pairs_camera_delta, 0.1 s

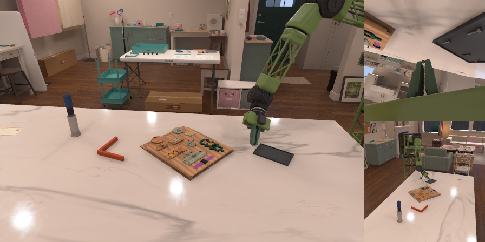R 300 104 989, -24 88 -40, 90 36 25, 6. Base. Camera 593, 0 -89 -45

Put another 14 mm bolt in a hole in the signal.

position x=-18 y=-1 z=+0 rotation rx=+6.5 ry=-14.7 rz=+2.5 grip=-6 | base forward=+0 left=+0 turn_left=+0.0
